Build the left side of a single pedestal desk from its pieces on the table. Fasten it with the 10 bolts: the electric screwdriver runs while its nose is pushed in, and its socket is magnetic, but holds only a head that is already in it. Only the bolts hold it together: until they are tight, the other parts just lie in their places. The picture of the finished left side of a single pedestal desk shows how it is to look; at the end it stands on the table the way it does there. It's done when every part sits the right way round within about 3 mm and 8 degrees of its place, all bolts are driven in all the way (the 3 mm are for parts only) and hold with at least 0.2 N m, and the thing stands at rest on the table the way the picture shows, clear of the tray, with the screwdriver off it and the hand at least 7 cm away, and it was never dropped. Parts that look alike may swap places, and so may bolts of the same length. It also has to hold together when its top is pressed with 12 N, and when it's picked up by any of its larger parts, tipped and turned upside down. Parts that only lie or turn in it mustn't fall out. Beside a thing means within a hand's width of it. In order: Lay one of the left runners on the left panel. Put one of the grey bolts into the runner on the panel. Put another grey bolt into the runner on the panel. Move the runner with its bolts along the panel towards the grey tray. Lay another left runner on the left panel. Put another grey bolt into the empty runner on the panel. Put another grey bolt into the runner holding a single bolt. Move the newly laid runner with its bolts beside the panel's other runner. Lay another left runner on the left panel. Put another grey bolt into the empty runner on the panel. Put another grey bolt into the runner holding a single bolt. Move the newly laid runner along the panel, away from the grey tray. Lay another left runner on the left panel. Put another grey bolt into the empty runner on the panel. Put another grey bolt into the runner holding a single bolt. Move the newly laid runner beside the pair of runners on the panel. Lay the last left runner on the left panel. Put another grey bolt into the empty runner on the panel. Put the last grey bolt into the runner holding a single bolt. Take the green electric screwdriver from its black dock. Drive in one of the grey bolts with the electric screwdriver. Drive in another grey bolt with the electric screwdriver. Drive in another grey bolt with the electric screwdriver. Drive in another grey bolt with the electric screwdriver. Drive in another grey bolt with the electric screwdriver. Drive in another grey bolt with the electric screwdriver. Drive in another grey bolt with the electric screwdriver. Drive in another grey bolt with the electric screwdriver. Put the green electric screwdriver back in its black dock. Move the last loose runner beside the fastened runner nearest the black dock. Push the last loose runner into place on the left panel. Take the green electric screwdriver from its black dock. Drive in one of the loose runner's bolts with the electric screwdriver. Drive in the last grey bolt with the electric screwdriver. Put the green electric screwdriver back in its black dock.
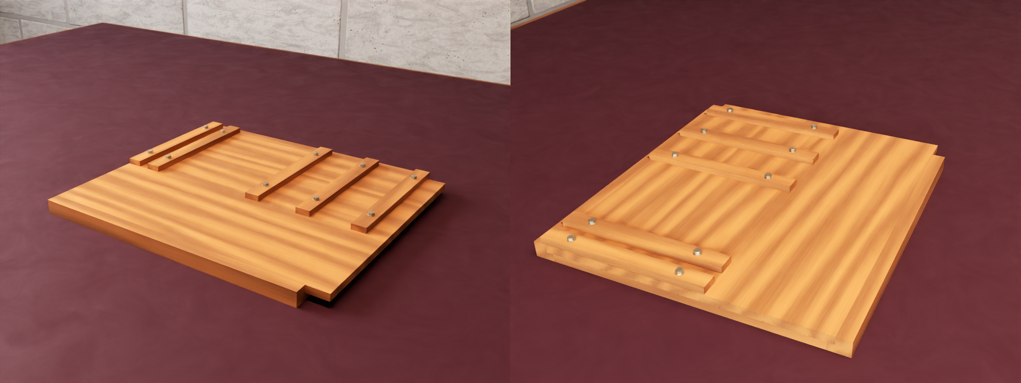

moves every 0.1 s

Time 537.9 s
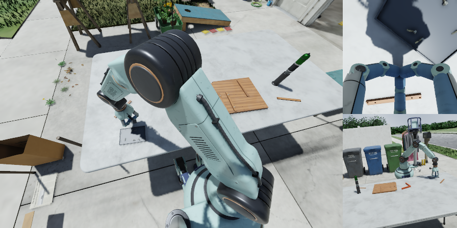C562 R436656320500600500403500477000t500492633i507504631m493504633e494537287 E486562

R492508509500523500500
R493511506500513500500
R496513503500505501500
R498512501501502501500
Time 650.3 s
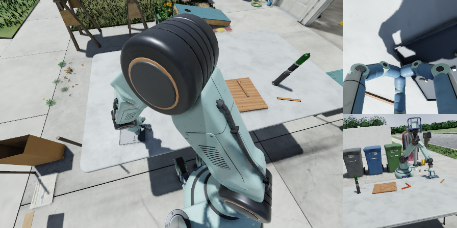C562 R447660313496596528422514440000t500493632i507505633m494504632e498529280 E486562

R500499498497500499500
R500498500500500500500
R500496503504500501500m504497497
R500495506508500501500i496497496
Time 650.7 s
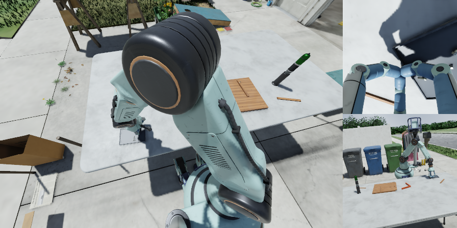C562 R447659313496596528422514439000t500494632i508505633m494504632e498529279 E486562

R499495506508500501500
R499497503
R500499501502500500500
R500500501
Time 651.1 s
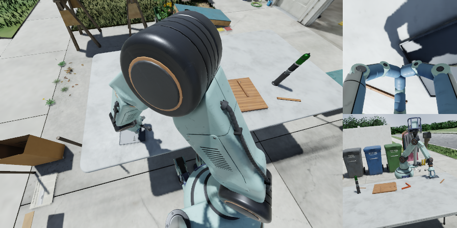C562 R447658315495594535422518440000t500494632i508505633m494504632e498528278 E486562

Rm503498498
hold
Rt500502499
hold
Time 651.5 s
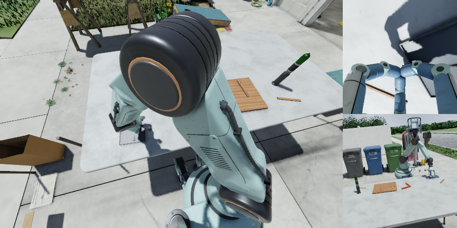C562 R447658315495593535422518441000t500494632i508505633m494504632e498528278 E486562

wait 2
R500499500
R500496500i495497496
R502493501500501500500
R506492502499502501500
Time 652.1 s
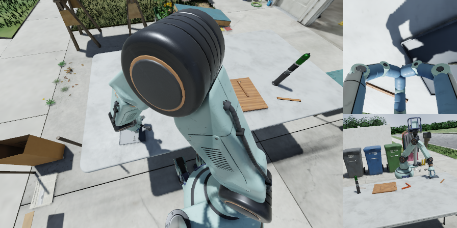C562 R447656315495593535421518441000t500494632i507505633m494504632e499527278 E486562

R510492503499503501500
R515491505499504500500m504497497
R520492506499505500500
R525494508498506500500
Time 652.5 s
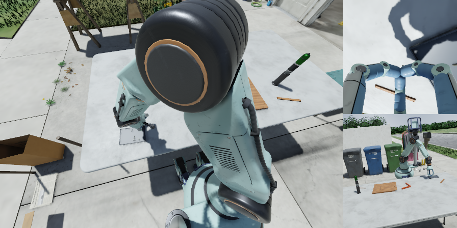C562 R454653317496594534418516445000t500494632i508505633m494504632e505524278 E486562

R529497509498508500500i495496495m504498497
R530498510498508501500
R532499510498508501500
R532499511498509500500
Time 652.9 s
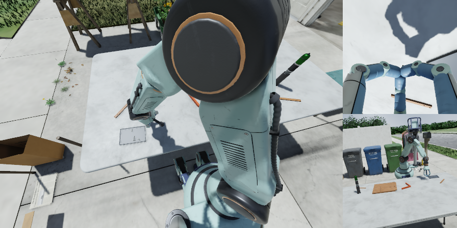C562 R467651321499595531412514455000t500493632i508505633m494504632e512521279 E486562

R532499510498509500500
R532499510499508500500t500501499
R532499510499508500500
R531500510499508500500
